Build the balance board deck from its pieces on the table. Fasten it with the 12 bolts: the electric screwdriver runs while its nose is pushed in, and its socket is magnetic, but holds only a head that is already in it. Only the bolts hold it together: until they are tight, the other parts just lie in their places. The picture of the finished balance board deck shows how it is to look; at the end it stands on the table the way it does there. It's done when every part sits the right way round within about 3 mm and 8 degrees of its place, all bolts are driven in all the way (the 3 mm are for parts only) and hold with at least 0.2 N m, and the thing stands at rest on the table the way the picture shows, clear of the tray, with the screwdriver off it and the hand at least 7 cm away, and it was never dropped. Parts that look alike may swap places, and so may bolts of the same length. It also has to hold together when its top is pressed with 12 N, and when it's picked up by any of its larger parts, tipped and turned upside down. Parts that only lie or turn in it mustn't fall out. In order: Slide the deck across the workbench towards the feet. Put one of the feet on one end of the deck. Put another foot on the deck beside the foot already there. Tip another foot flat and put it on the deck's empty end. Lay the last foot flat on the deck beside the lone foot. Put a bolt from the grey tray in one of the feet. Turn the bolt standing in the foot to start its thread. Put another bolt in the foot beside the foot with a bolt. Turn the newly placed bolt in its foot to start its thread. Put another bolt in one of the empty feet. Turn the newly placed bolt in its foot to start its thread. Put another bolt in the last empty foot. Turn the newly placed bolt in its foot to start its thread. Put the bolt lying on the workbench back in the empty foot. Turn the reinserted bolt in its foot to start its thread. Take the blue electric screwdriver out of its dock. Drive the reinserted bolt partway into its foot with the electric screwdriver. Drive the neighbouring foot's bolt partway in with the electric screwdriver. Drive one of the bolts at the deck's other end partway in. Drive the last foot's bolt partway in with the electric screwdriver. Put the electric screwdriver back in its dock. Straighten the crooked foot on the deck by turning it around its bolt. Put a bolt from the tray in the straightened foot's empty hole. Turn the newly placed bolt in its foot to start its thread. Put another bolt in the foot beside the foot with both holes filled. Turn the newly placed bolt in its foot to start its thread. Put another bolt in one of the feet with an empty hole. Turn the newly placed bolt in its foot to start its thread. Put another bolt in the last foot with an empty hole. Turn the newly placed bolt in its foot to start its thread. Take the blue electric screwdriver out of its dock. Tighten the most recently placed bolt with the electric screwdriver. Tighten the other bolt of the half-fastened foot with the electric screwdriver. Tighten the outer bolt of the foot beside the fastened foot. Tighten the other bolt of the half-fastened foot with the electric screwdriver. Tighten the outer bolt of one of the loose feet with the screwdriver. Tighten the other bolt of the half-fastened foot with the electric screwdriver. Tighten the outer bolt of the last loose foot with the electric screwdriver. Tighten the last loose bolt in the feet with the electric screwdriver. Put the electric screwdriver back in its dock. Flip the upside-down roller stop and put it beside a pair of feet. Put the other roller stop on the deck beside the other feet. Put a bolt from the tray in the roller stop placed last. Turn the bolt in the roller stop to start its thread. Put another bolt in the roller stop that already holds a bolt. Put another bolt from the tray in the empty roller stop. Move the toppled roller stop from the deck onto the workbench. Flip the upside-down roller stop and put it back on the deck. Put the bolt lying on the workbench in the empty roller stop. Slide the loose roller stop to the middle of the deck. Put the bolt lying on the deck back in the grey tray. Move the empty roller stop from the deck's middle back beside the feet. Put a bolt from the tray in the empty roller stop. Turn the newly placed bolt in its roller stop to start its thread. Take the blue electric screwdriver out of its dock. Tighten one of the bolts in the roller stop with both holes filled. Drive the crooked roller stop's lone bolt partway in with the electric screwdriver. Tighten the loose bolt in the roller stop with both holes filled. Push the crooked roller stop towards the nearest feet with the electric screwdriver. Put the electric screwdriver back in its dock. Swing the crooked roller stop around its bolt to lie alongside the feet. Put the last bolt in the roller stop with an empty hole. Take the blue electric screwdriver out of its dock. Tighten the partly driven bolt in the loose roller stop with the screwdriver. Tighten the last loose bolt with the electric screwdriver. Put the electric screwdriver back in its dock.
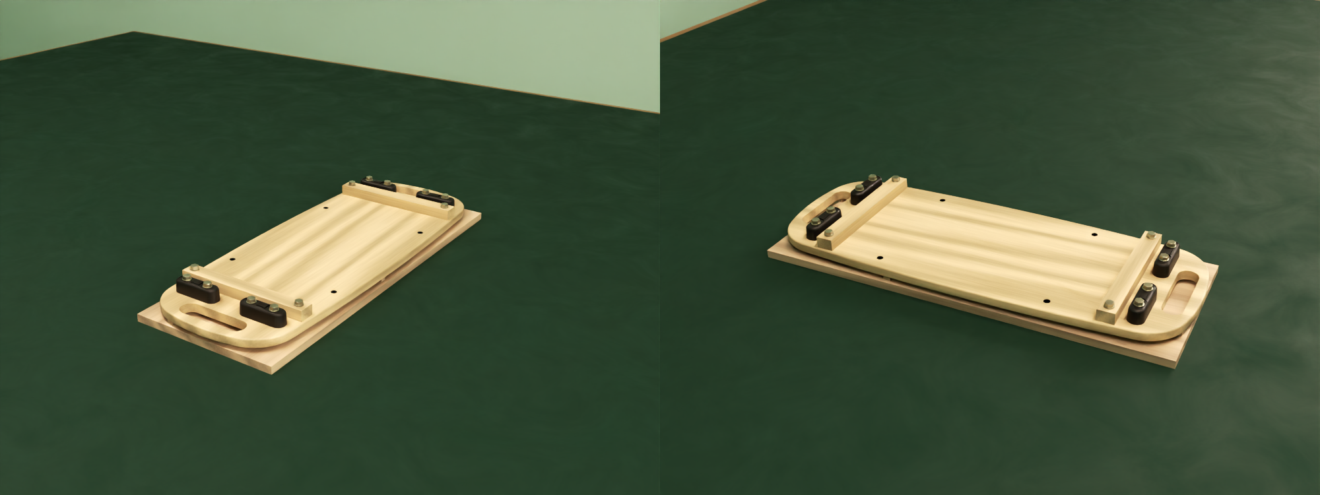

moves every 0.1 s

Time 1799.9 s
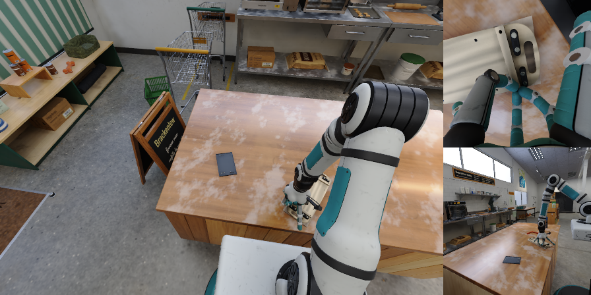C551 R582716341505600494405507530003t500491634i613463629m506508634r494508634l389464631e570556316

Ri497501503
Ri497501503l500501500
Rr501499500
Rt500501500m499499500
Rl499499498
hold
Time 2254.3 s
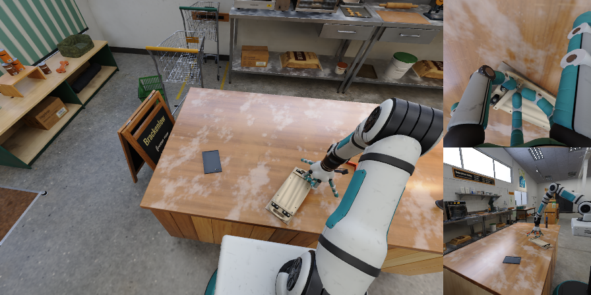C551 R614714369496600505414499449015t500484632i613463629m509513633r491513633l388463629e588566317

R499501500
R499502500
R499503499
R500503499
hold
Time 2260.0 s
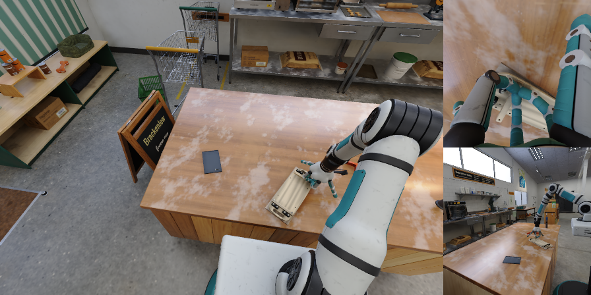C551 R614716369496600505414499449000t500493632i611464631m505506633r494506633l390464632e588567318

hold
hold
hold
hold
hold
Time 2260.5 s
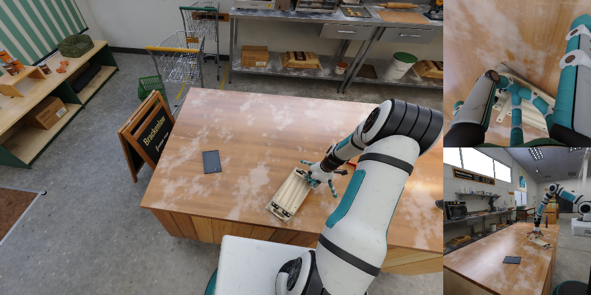C551 R614716369496600505414499449000t500493632i611464631m505506633r494506633l390464632e588567318

hold
hold
hold
hold
hold
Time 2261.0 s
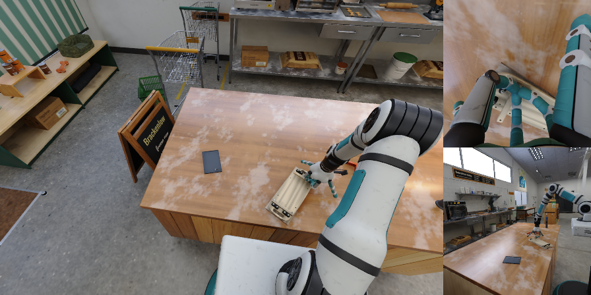C551 R614716369496600505414499449000t500493632i611464631m505506633r494506633l390464632e588567318

hold
hold
hold
hold
hold
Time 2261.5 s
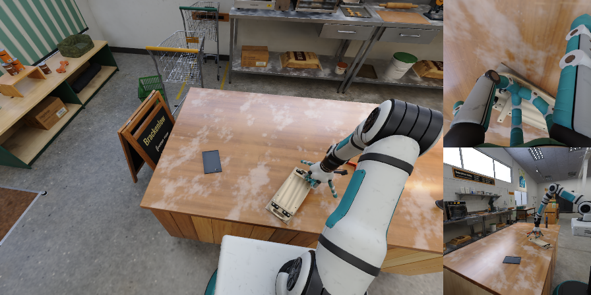C551 R614716369496600505414499449000t500493632i611464631m505506633r494506633l390464632e588567318

hold
hold
hold
hold
hold
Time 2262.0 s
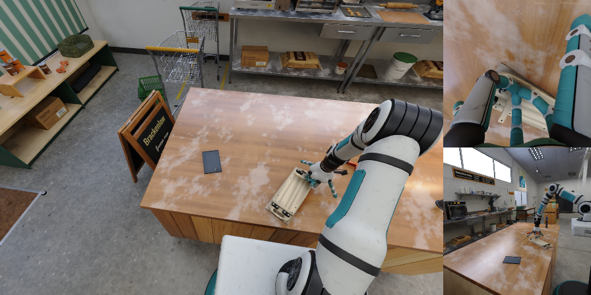C551 R614716369496600505414499449000t500493632i611464631m505506633r494506633l390464632e588567318

hold
hold
hold
hold
Rm500500499l499500499
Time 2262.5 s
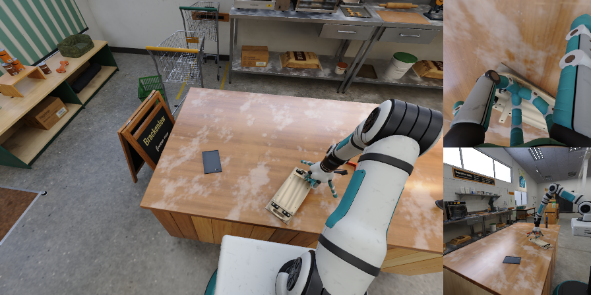C551 R614716369496600505414499449000t500493632i611464631m505506633r494506633l390464632e588567318

Rt500497501i501500499m501502500r499502500l498500498
Rt500494501i502499498m503504500r498505500l497499497
Rt500493500m503505500
Rt500495500
R500499499m501502500l496499496
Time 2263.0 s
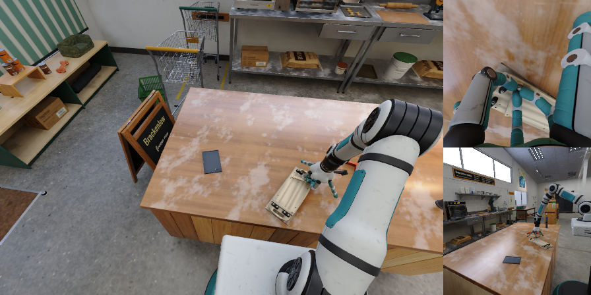C551 R614716369496600505414499449010t500487632i613463629m508511632r493510632l390464632e588568318

Rr499501500
hold
hold
hold
Rt500496500m503503500r498503500
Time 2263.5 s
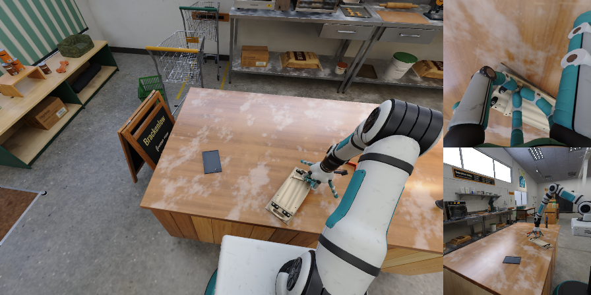C551 R614716369496600505414499449012t500486633i613463629m508511632r492511632l389464631e588567318

Rt500495500m503504500r497504500
hold
hold
hold
hold
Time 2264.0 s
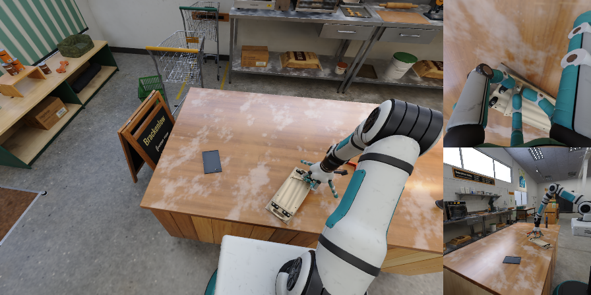C551 R614716369496600505414499449021t500481633i613463629m511515632r489515632l389464631e588567318

hold
hold
hold
hold
hold
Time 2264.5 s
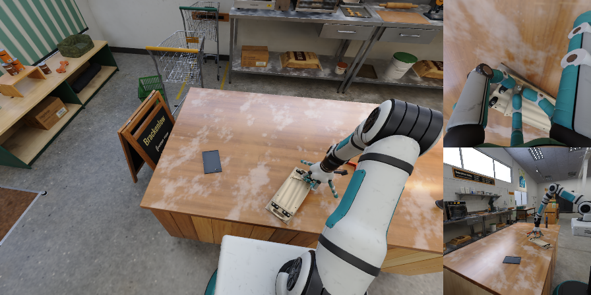C551 R614716369496600505414499449022t500481633i613463629m511515633r489515632l389464631e588567318

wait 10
R500498499
R500497499
R500496499
R500494500
R500490500
